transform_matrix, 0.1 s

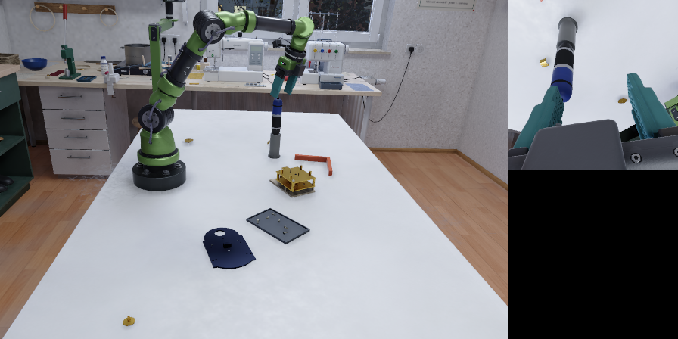R 400 146 270, -22 20 -95, -66 -75 0, 70. Camera 222 -1189 571, 7 91 -41, 100 -5 4
matrix: 0.715 -0.663 -0.222 0.400 -0.632 -0.748 0.203 0.146 -0.300 -0.005 -0.954 0.270; gripper: 0.070

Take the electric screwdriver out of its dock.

matrix: 0.811 -0.575 -0.108 0.398 -0.570 -0.818 0.076 0.188 -0.132 0.000 -0.991 0.264
